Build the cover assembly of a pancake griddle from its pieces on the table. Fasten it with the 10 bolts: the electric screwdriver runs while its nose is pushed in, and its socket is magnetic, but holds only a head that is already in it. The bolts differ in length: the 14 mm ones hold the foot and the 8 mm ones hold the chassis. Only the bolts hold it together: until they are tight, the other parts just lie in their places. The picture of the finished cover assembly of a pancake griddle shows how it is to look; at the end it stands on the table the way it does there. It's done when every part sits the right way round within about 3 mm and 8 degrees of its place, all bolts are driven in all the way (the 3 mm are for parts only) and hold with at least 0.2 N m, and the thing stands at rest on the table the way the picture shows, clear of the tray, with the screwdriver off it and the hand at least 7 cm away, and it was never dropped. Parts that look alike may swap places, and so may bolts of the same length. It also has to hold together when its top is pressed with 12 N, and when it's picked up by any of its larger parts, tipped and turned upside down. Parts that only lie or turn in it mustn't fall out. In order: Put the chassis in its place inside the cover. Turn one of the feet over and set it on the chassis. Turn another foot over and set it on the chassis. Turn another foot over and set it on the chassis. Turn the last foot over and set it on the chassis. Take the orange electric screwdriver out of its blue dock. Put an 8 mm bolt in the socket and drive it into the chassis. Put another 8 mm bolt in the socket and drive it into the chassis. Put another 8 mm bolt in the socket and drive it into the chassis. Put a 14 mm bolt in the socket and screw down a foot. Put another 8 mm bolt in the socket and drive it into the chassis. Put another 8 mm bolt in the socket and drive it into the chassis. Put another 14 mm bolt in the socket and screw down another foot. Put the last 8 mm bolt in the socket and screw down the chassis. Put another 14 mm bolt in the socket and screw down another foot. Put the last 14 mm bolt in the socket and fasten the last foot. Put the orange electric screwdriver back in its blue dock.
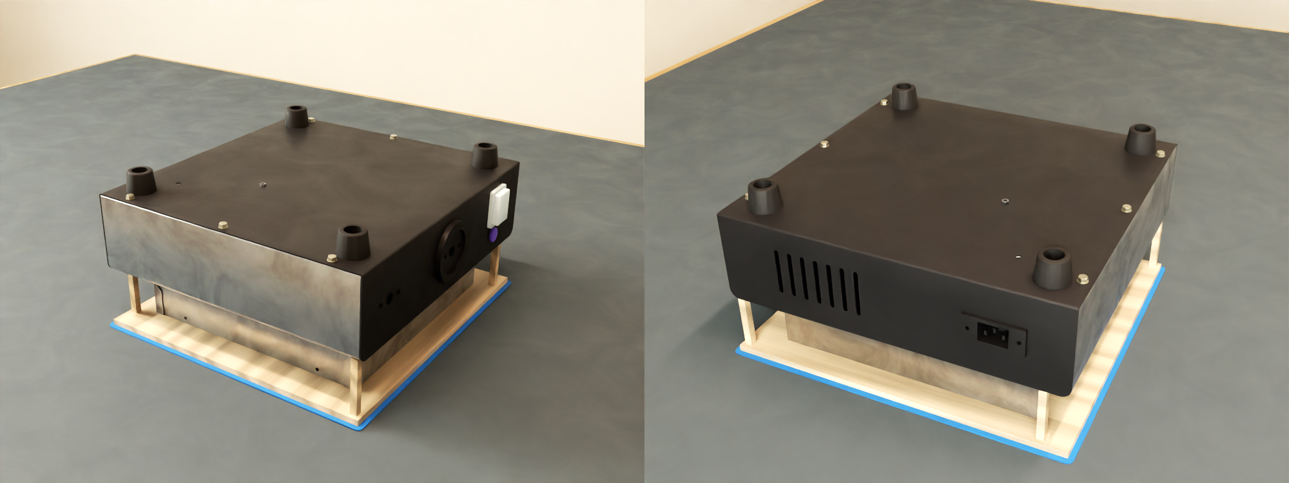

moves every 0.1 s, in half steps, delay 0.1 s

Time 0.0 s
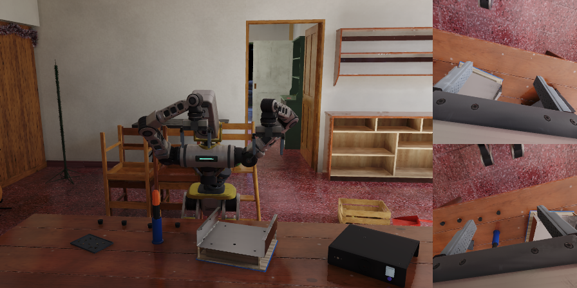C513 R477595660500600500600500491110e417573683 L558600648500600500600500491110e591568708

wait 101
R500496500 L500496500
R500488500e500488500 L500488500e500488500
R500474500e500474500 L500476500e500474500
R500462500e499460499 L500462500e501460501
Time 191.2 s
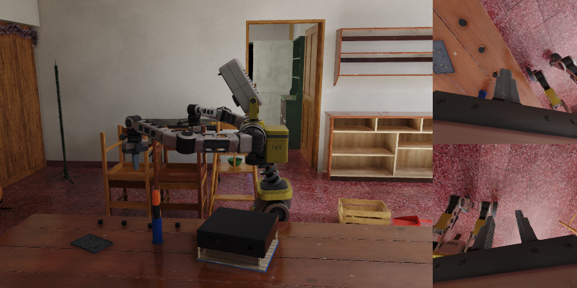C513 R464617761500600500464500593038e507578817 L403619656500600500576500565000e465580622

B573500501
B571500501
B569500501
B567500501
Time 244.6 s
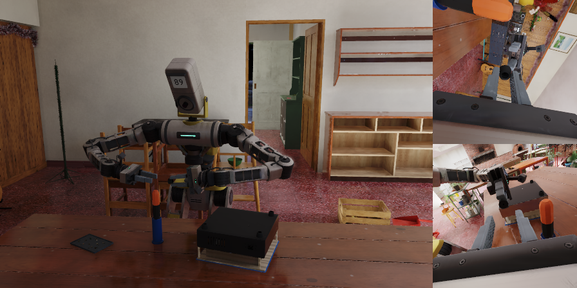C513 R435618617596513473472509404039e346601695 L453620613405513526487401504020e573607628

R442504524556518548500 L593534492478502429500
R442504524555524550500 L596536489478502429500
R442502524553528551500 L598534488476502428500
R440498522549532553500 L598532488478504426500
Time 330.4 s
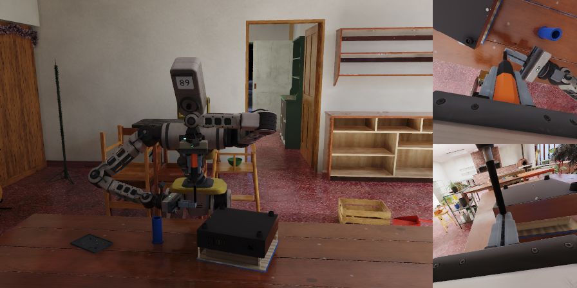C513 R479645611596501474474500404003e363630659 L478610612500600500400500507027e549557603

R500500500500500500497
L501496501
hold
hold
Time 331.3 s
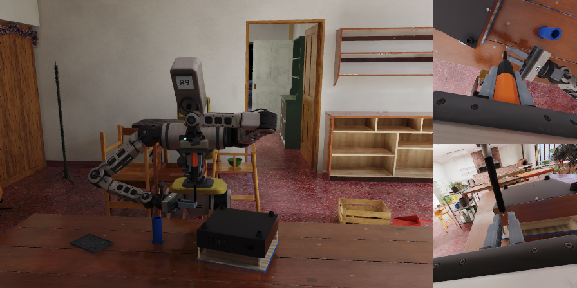C513 R479645611597501474474500403013e363630659 L478609612500600500400500507027e549557604

R483502503 L538470456
R467502507503500500500 L555478442
R446500508513500501500 L565488432
R433496507527502504500 L571494430
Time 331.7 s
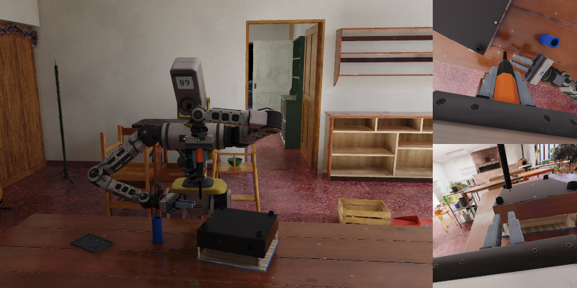C513 R476646612596501474474500404013e361628661 L484603605500600500400500507027e557557606

R432494500545504506500 L572498425
R439498493559506509500 L571502427
R444504486566510510500 L568504430
R445510484568514512500 L567504434
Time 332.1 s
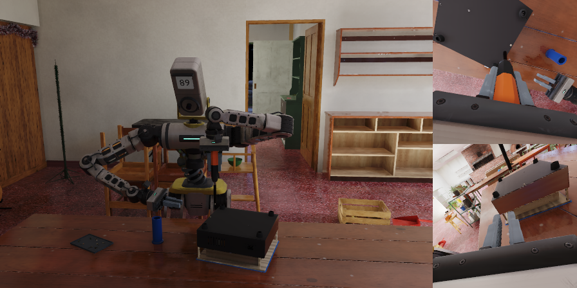C513 R463645613596511473471523407013e352612663 L499602590500600500400500507027e568562610

R448512487566516510500 L563500435
R449512488562518509500e487436496 L558496437
R449512488561520510503 L558494437
R446512488562524512500e493444499 L558494437
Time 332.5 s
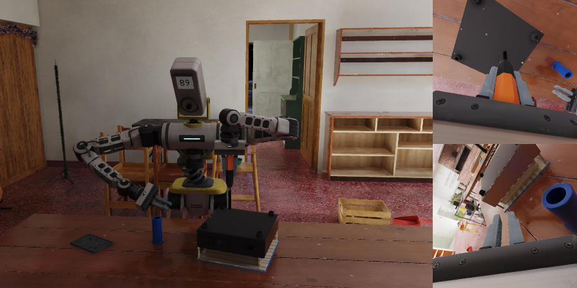C513 R450647609591533474458564436013e347596660 L514603574500600500400500507027e573565612

R445512487562528512497 L561496437e501500501
R442516487565532512500e500446497 L564498431
R439516484565538512497e500452497 L565500427e490498493
R439520484565542514500e500466500 L564512431
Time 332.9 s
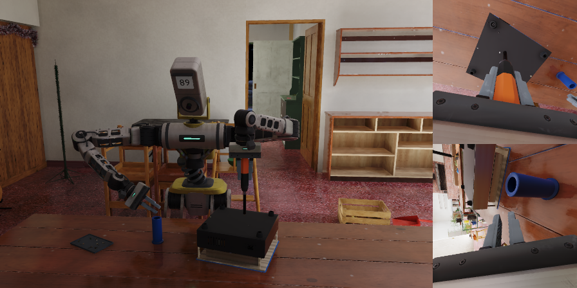C513 R438650607582552476444580480013e346584660 L528602560500600500400500507027e573565613

R438518483564546516500e500478506 L558518442
R438516483561548516500e499486504 L544518456
R439522487558550516500e499500504 L530524470
R438522486554554517500e499506507 L516520482
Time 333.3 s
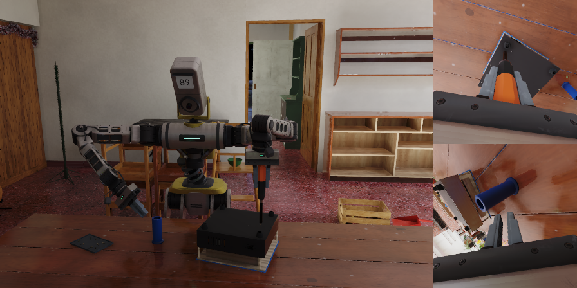C513 R425654603569570480438570535010e346579661 L540606547500600500400500507027e571567610

R436520487551556520500e499512507 L509516492
R435518488548560520500e499516504 Le500500500
R435518488544562519500e499512499
R435524488541564519500
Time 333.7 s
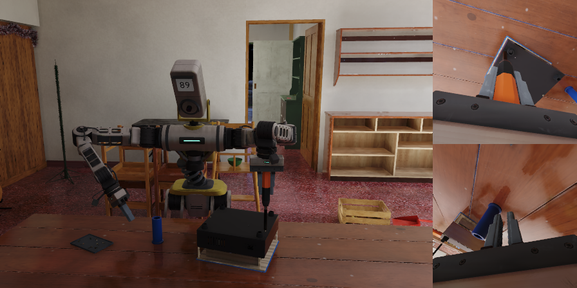C513 R412658600551585485455541579010e346582663 L543609545501600500400501507027e570570610

R438524488538564521500e503504486
R438520488532566524500
R436518490530568524500
R434518487525570526500
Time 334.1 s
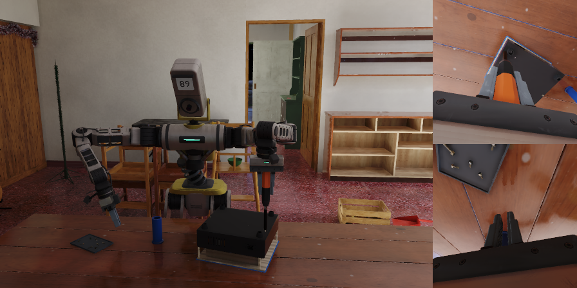C513 R399663598534594490488514598010e346582660 L543610545501600500400501507027e570570610

R435522486523570526500
R438526486517566526500
R446528488513558524500e509508475
R462522493508544517500
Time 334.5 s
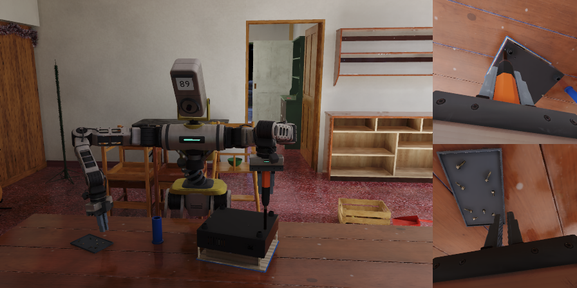C513 R384668595509600497543499590010e348581654 L543609545501600500400501507027e570570610

R476514496504528510500
R489506497501512504500
hold
hold
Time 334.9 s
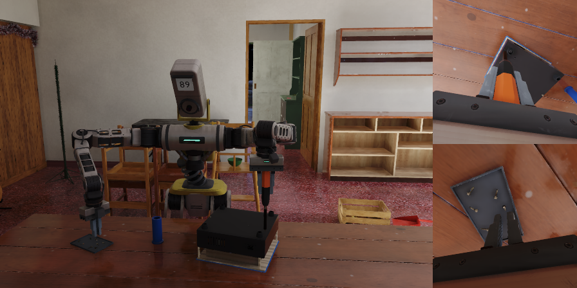C513 R378671594500600500562500578010e349583651 L543609545501600500400501507027e570570610

R501500501500500500500
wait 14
L500500500
R500504500500494500500 L499504496
R500508500500488500500 L497510494
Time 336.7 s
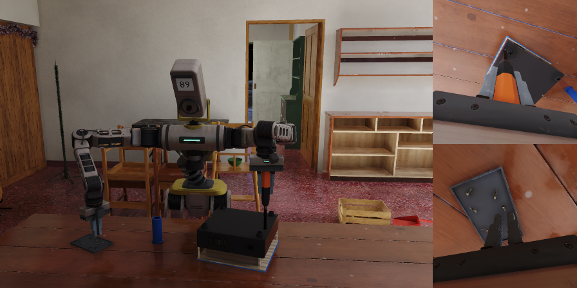C513 R378671594500600500562500579010e349583651 L543609545501600500400501507027e570570610

R500514500499486501500e500514500 L499516496
R500518500499486501500 L499518499
R500516500 L499516499
R501514499500496500500 L499510499
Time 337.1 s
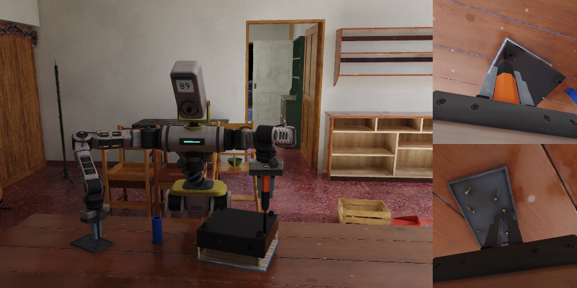C513 R378674594500600500554500584010e349585651 L542613544501600500400501507027e569572609

R501516499 L501508499
R501514499 L501506499
R501508499 L503506497
R499504499500500500490 L503504497
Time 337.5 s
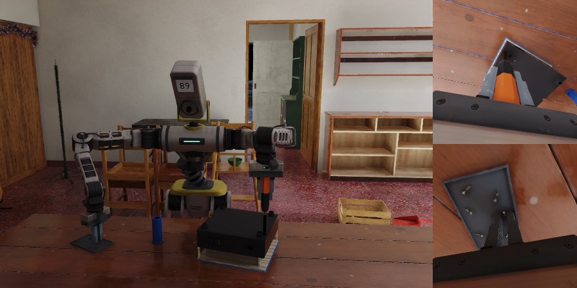C513 R378677594500600500553500585010e350586650 L542614544500600500400500507027e569573609

R499502499 L506504500
L503506503
L501506504
L499504504
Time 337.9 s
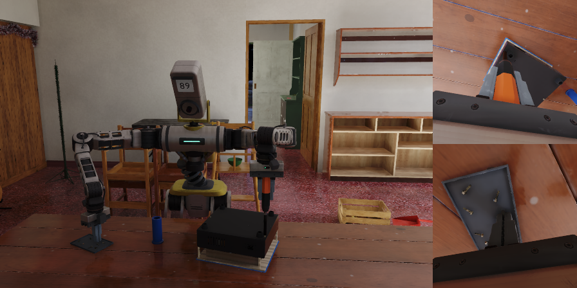C513 R378677594500600500553500585002e350586649 L543614544500600499400500507027e570573609

L497504503
L494506500
L496500496
L499498496
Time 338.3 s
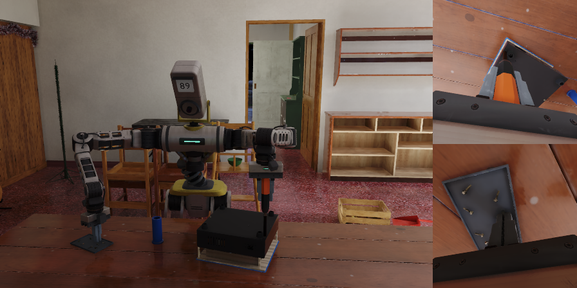C513 R378677594500600500553500585002e350586649 L542615544501600500400501507027e570573609

L500498497e501492499
Re500502500 L501498499
R500502500
hold
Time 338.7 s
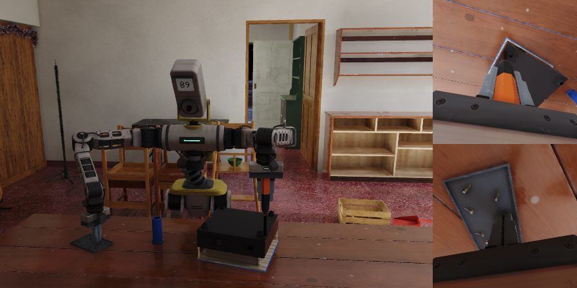C513 R378677593500600499553501585002e350585649 L543615544501600500400501507027e569573609

hold
hold
hold
hold
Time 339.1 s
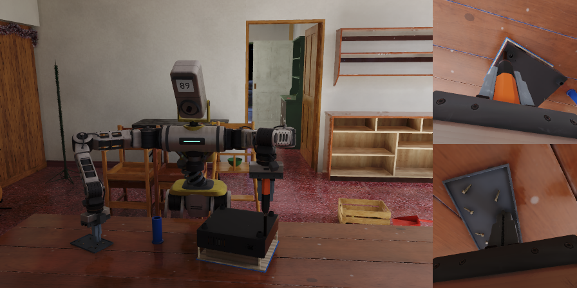C513 R378677594500600500553501585002e350586650 L543615543501600500400501507027e569573609

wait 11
R500500500 L500500500
R500494500 L500502500
R503486500499498499500e496504510 L500506500
R514472503497486494500 L500514500
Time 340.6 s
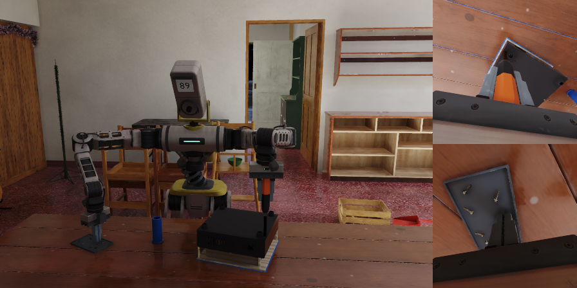C513 R378677594500600500553500585002e350586650 L543615544501600500400501507027e569573609

R525464506496472487500 L500518500
R541460507492454480500 L501518499
R555466513486438474500
R564470513479430473500 L499516499
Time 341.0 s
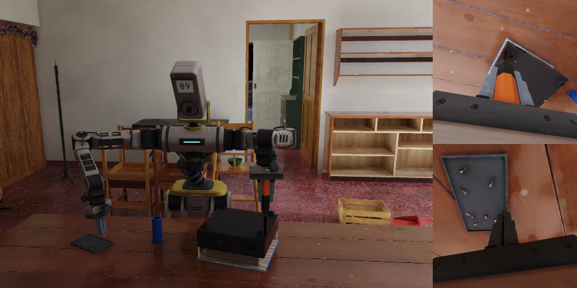C513 R385669596511599496529501596002e348586655 L543616544501600500400501507027e570574609

R565472514476430473500
R565474514472430474500 L501518499
R565474514469430474500 L501516499
R566476513465432476500
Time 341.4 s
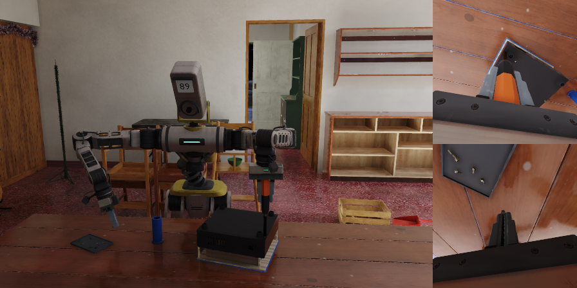C513 R399663599534593489480519596002e346587662 L542616544501600499400501507027e570574609

R565478512459434476500
R565480512455436477500
R565480514452438480500
R565478517448442481500
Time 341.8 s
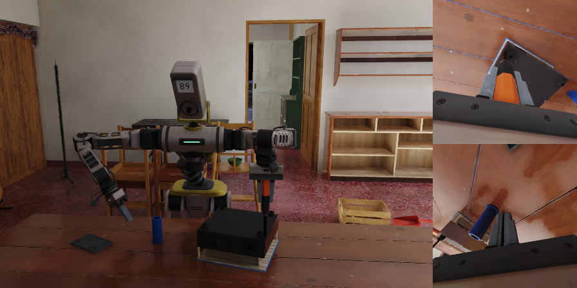C513 R413658602556582484445551566002e345589667 L543616544501600499400501507027e570575609

R562478520444444480500
R561480519442448481500e500502508
R562480517439452481500
R564482516435454483500
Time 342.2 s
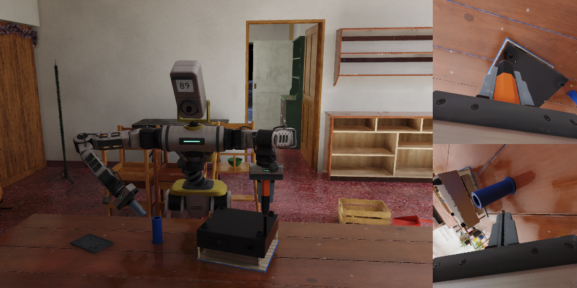C513 R426654606573565479437576515002e344591670 L543616544501600500400501507027e570574609

R561484516434458484500
R556482514432462486500
R555482516432468486500
R554482514432472488500
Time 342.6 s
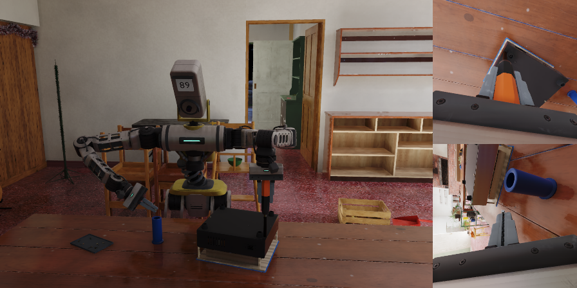C513 R439650610586544476450576459002e345594669 L542617544501600500400501507027e570574609

R554484514431476487500
R554484514428478487500
R555486513424482488500
R555488513424486488500
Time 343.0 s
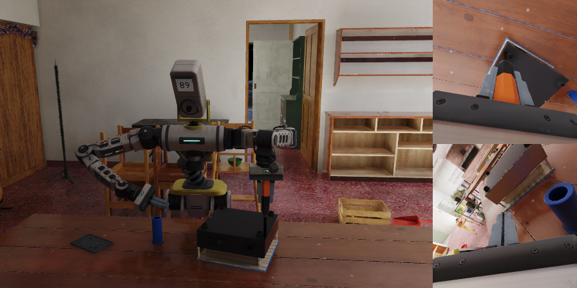C513 R450646613594523474466548419002e347604668 L543617544501600500400501507027e570574609

R552490516425490487500e527578510
R541496513439494490500
R527500507458498494500
R514502503477498497500
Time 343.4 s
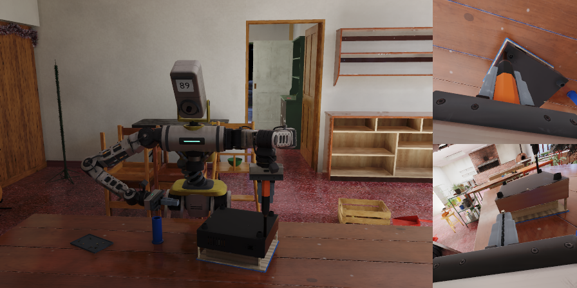C513 R460645616597502474474507404002e352619670 L543617544501600500400501506027e570574609

hold
R503500500497500500500
R500500500
hold
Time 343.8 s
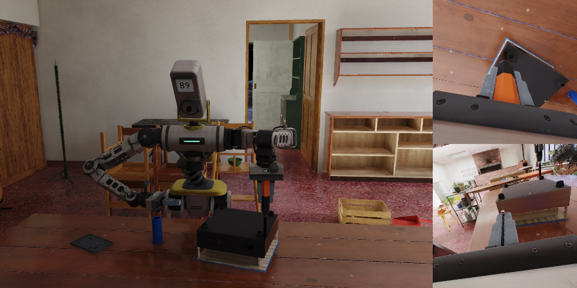C513 R462645616597499474474500403002e353623671 L543617544501600500400501507027e570574609

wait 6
L499510499
L499506499
L499500499
L499492499
R501500499 L497482500
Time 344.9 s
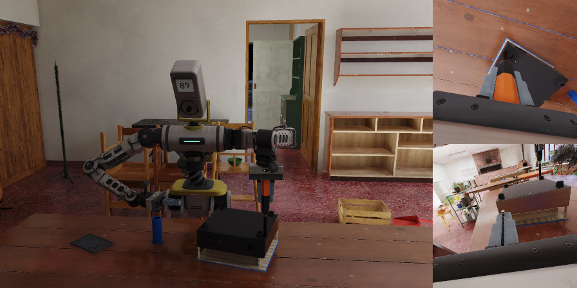C513 R461645616597500474474500403002e353623671 L542616544501600500400501507027e570574609

R504500499 L499462501
R511500500 L493450510
R524502496 L481456524
R537500492 L466470539
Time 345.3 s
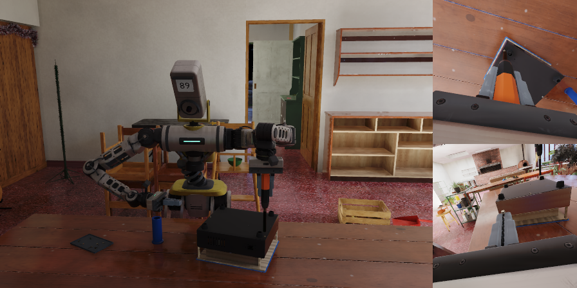C513 R463645616597500474474500403002e354623670 L542610544500600500400500507027e569571609

R547500490 L450482555
R551500489501500501500 L442490566
R550502488 L439494569
R542502489 L437494568
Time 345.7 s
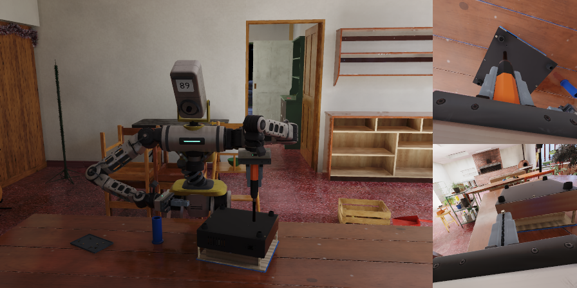C513 R472645614597500474474500403002e359629664 L532605555501600499400501507027e572570612

R530500493 L436496569
R518498496 L435496573
L432494573
L430492572e484482496
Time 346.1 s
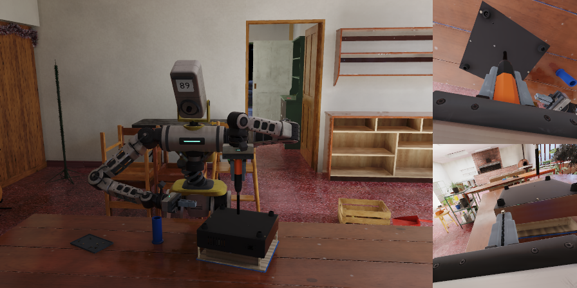C513 R479645612597500474474500403002e363632659 L519605570501600499400501507027e573569613

L432492570
L432492570
L430492569
L433494569
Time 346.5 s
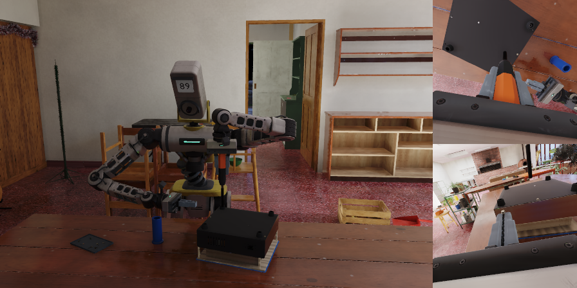C513 R479645612597500474474500403002e363633659 L504603585501600499400501507027e569565611

L436498569
L437500568
L439500566
L443498562
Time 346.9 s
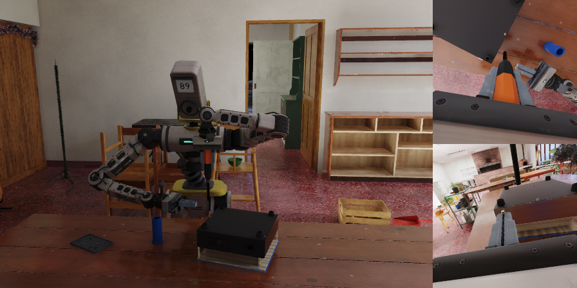C513 R479645612597500474474500403002e363632659 L490603600501600499400501507027e561561608

L452500554
L464500541
L476502527
L487500513
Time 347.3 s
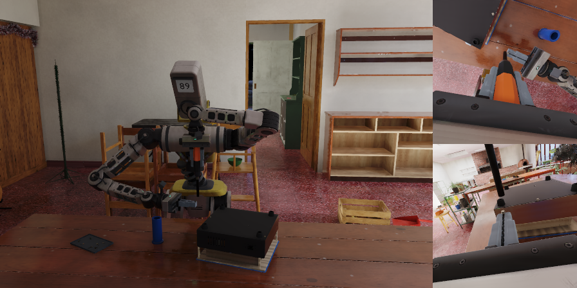C513 R479645612597500474474500403002e363632659 L480603612501600500400501507027e551557606

L496500504
hold
hold
hold
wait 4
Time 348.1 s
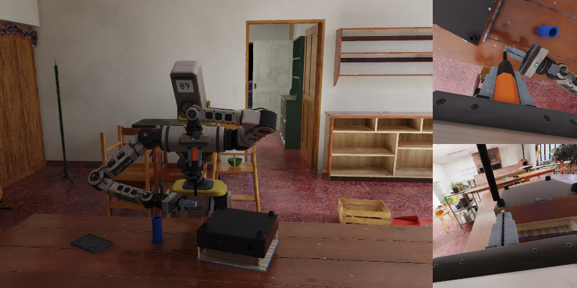C513 R479645612597500474474500403002e363632659 L478603613500600500400500507027e549557605

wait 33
R500500500500500500509
hold
hold
hold
hold
hold
hold
hold
hold
hold
hold
hold
hold
hold
hold
hold
hold
hold
hold
hold
hold
hold
hold
hold
hold
hold
hold
hold
L499500499
L496504496
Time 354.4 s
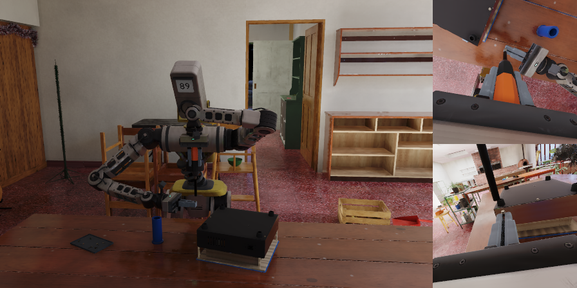C513 R479645612597500474474500403003e363633659 L478604613500600500400500507027e549557605

L494508494
L496514496
L496518499
L497520500
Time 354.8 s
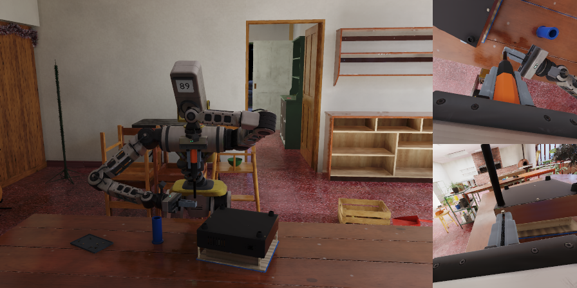C513 R479645612597500474474500403003e363632659 L478606612500600500400500507027e549558605

L499518501
L501514501
L501510501
hold
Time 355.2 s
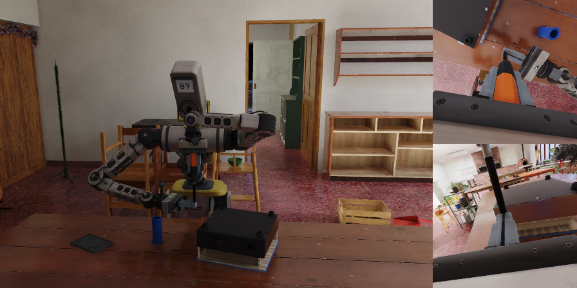C513 R479645612597501474474501403003e363632659 L477609612500600499400500507027e548559604

R500494500499500499509 L501502501
L501496501
L503494500
L503498500e506494503
